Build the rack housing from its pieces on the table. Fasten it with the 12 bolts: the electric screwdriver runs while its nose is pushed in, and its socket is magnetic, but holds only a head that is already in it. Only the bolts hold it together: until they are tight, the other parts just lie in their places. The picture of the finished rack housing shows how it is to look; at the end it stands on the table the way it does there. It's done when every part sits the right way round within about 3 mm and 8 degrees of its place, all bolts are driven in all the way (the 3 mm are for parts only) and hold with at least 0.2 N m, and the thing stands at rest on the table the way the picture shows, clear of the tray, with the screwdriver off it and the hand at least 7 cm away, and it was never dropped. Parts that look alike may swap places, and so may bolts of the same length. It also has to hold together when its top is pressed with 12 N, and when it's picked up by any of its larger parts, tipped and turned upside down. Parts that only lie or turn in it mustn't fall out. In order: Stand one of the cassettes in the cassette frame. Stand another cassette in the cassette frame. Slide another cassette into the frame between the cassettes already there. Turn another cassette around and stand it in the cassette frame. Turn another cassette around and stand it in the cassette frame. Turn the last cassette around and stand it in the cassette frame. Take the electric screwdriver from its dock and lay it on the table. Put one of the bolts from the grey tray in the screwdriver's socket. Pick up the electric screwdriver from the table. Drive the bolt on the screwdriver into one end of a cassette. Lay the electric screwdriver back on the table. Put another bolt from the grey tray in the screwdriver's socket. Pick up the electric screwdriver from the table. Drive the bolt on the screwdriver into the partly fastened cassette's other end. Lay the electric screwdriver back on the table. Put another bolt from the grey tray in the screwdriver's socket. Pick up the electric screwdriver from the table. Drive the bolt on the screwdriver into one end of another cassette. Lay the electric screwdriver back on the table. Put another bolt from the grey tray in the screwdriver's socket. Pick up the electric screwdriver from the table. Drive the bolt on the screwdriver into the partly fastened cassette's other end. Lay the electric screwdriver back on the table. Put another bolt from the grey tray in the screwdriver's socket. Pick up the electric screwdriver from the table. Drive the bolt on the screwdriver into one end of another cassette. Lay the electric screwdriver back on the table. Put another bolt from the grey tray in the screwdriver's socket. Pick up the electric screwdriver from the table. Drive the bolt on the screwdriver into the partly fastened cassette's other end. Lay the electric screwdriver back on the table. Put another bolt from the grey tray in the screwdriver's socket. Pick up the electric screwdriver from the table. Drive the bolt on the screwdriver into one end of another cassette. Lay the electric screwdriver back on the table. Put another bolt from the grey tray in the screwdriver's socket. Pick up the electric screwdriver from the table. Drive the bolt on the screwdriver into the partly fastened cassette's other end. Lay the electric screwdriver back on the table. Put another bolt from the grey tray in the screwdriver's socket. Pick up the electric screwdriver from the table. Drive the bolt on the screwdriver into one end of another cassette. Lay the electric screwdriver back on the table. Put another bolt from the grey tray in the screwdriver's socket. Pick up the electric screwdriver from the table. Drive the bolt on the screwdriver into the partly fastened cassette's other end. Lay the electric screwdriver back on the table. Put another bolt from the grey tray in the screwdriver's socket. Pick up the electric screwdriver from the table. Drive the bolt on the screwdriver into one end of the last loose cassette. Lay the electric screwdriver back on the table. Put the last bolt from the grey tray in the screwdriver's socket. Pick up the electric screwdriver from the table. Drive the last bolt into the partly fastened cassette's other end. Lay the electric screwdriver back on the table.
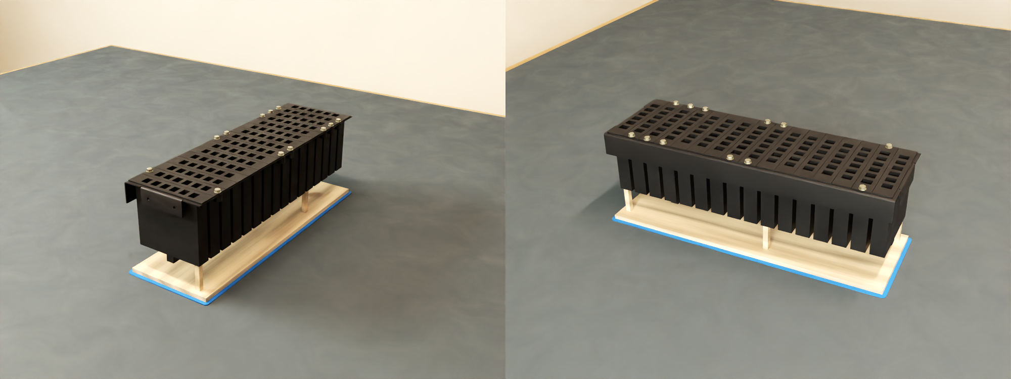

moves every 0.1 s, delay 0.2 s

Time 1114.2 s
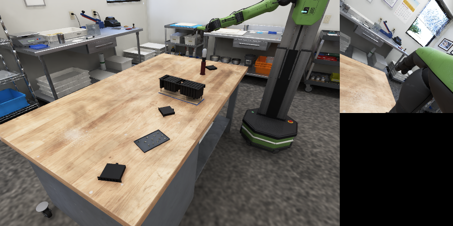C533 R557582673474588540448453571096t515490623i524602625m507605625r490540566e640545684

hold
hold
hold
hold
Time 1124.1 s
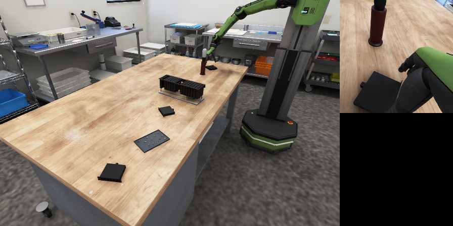C533 R596639687517595475409506458069t515490624i515604624m506544575r490540566e654536710

R501512498506502505500
R500510498506501504500
R500508499504501503500
R500505500503501502500
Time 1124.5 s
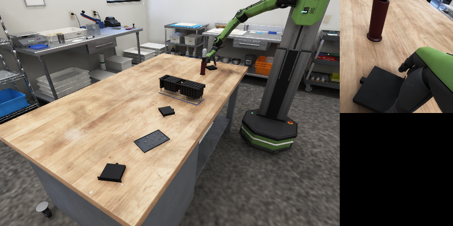C533 R596645686509598480408501461069t515490624i515604624m506544575r490540566e658543710

hold
hold
R500500499
hold
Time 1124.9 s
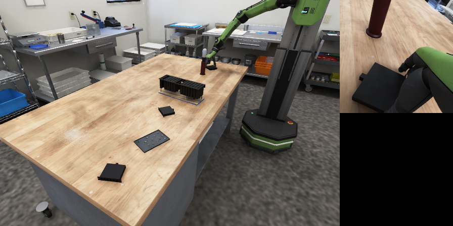C533 R595647686507598484408500462069t515490624i515604624m506544575r490540566e659544710

Rt500501500i500498500
R500500500t500510501i500490501
Rt500513501i500487501
Rt500512500i500487500
Rt499510500i499490500
Rt499500500i500499500
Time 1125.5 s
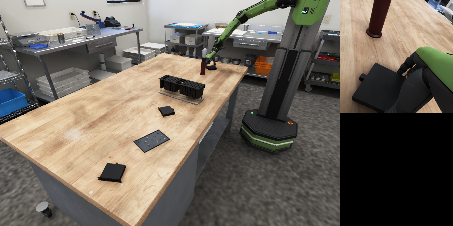C533 R595647686507598484408500462055t516499625i515594625m506544575r490540566e659544710

Rt500504501i500495501m501500498r500500498
Rt501509501i501490501m501500497r500500497
Rt501510501m500500497r500500497
Rt501510500i501490500m500500497r500500497
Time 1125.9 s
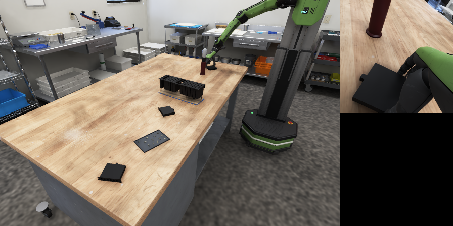C533 R595647686507598484408500462051t515501625i515591625m506544574r490540565e659544710

Rm500500497r500500497
Rm500500497r500500497
Rt500510501m500500497r500500497
Rm500500497r500501497
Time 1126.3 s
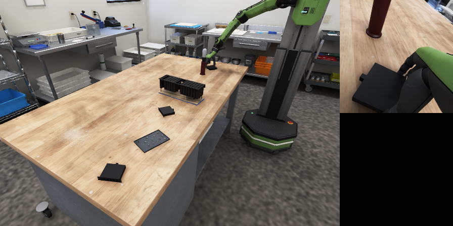C533 R595647686507598484408500462050t516502624i515590625m506544570r490540561e659544710

Rt500516500i501485500m500500497
Rt501526499i501475499m500500497
Rt501530498i501471498r500501499
Rt502531497i502469497m500501498
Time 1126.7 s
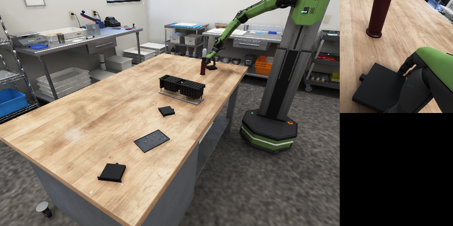C533 R595647686507598484407500462050t515502625i515590625m506544566r490541558e659544710

Rr500501499
Rr500501499
Rm500500499
hold
hold
hold
Rt501531497
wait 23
R500494500500498499500
R499484500500495496500
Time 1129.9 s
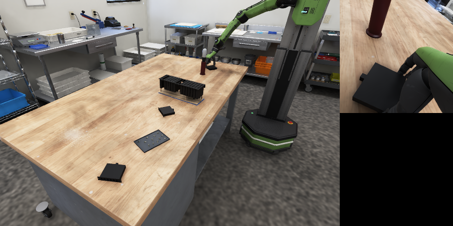C533 R595647686507598484408500462049t515503625i515590625m506545563r490543556e659544710

R494478499501494496500
R485479499503493500500
R474483501505494506500
R464487503509497512500
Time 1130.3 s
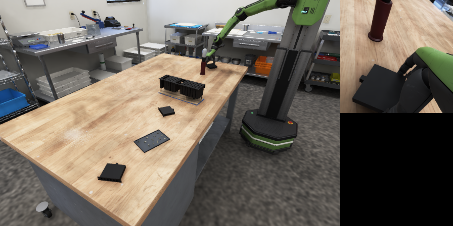C533 R594642686511598485410504457049t515503625i515590625m506545563r490543556e655538710

R458488505512499516500
R456486506513501517500
R458484507514502516500
R459481509515503516500
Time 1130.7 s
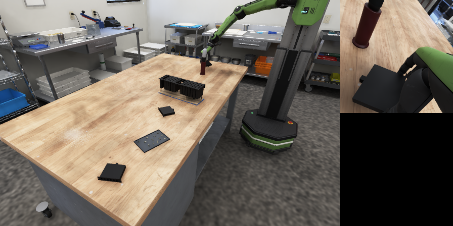C533 R580636688497600498413496452049t515503625i515590625m506545563r490543556e651536707

R460479510515504515500
R462476512516505514500
R465475515516506513500
R467473516517507512500
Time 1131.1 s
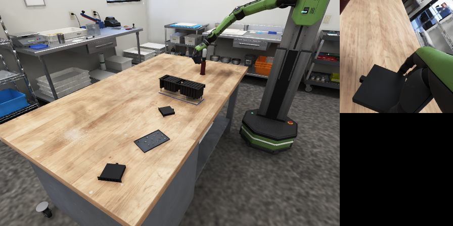C533 R561628693475595520413486453049t515503625i515590625m506545563r490543556e648537703

R471472517518508511500
R475468518518509510500
R478466520518511508500
R482465521517512507500
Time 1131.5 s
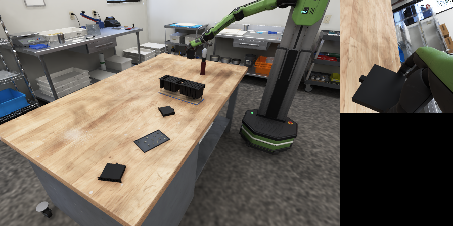C533 R547616701462581545411482458049t515503625i515590625m506545563r490543556e645538699

R487465521516513505500
R491464521516514503500
R497466520515515501500
R501476513510511500500
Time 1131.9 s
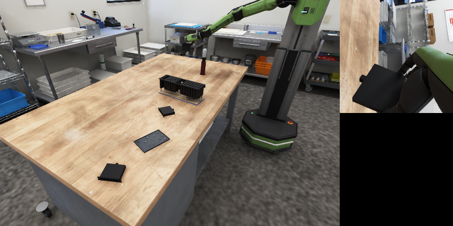C533 R539601712466562570406482470049t515503625i515590625m506545563r490543556e642538694

R502489505
R501497501502501500500
hold
Rt502530497
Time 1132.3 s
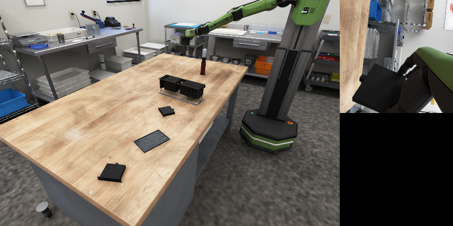C533 R539591718477551583403486482049t515503625i515590625m506545563r490543556e640538691

hold
R501499500
R501494504502503500500
R501488507504505499500
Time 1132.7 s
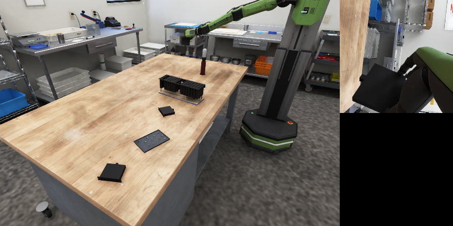C533 R539591718478550583403486482049t516503625i515590625m506545563r490543556e640538691

R502488507504505499500
R502490505504505499500
R504488507505506498500
R506484511506509497500
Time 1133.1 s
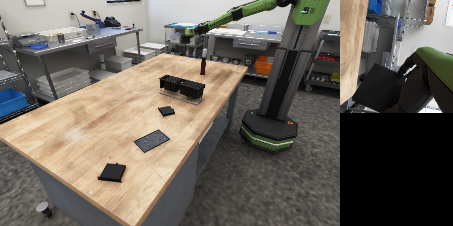C533 R539587721483547587402488487049t516503625i515590625m506545563r490543556e639538690

R507485510505509497500
R507490507504507497500
R504495503t501530497
R502498501
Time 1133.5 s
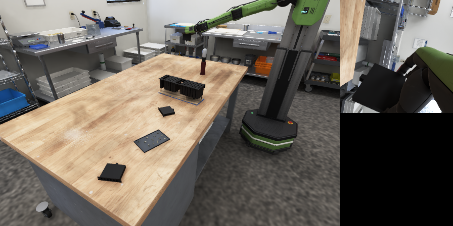C533 R542581725494541591400492498049t516503625i515590625m506545563r490543556e638537688

hold
hold
hold
B504500500
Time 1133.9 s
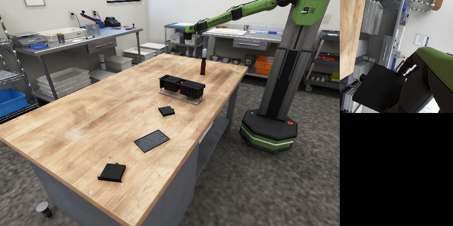C533 R543580726498539592400494500049t516503625i515590625m506545563r490543556e638537688

B515500500
B530500500
Rt500530497 B544500500
B553500500
